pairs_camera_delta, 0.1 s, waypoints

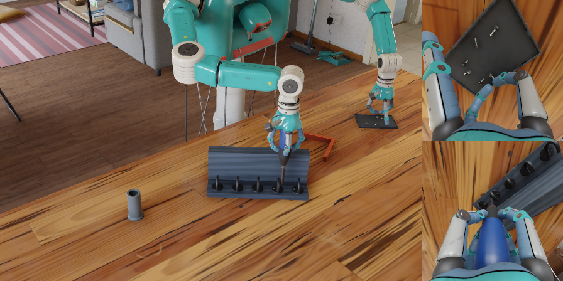R 214 21 1391, 0 85 53, -3 -53 85, 28, tips 0 -20 123, 20 0 123, 0 21 123, -21 0 122. L 655 -106 1873, 0 84 54, -100 1 -2, 5, tips 0 9 111, 97 0 108, 0 -9 111, -96 0 109. Base. Camera 1702, 0 -84 -54

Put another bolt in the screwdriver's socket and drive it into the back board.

R: position x=+0 y=-1 z=-1 grip=-15 thumb thumb_x=+1 thumb_y=+32 thumb_z=-22 index index_x=-41 index_y=+2 index_z=-36 middle middle_x=+2 middle_y=-42 middle_z=-35 ring ring_x=+40 ring_y=+2 ring_z=-32 | L: position x=+0 y=+0 z=+0 grip=-1 thumb thumb_x=+0 thumb_y=+0 thumb_z=+0 index index_x=+0 index_y=+0 index_z=+0 middle middle_x=+0 middle_y=+0 middle_z=+0 ring ring_x=-1 ring_y=+0 ring_z=+0 | base forward=+0 left=+0 turn_left=+0.0
